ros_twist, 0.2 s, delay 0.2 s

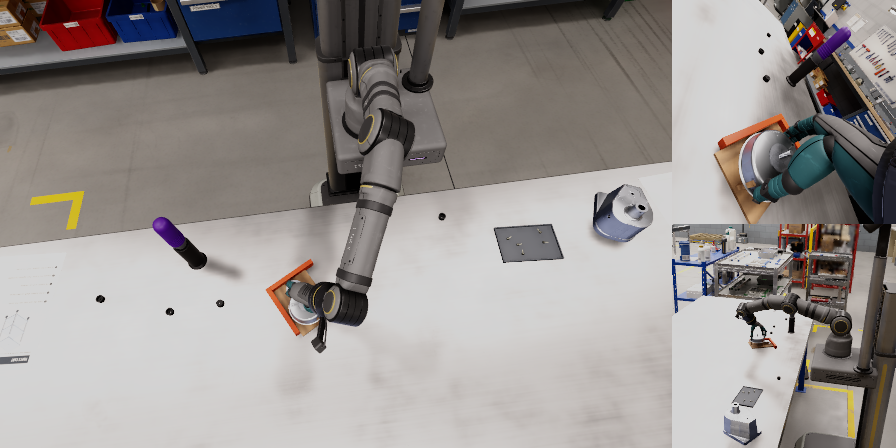R 524 -216 52, -2 1 -100, -67 -74 0, 71, tips 13 -3 105, 17 81 106, 3 81 106. Base. Camera 756 -142 870, -46 2 -89, 12 99 -4

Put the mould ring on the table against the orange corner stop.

twist: {linear: {x: 0.000, y: 0.000, z: 0.000}, angular: {x: 0.00, y: 0.00, z: 0.00}}
gripper: {position: 0.072}
thumb: {thumb_x: -0.006, thumb_y: -0.103, thumb_z: -0.001}
index: {index_x: 0.003, index_y: 0.071, index_z: -0.003}
middle: {middle_x: 0.001, middle_y: 0.038, middle_z: 0.002}
cmd_vel: {linear: {x: 0.000, y: 0.000}, angular: {z: 0.00}}
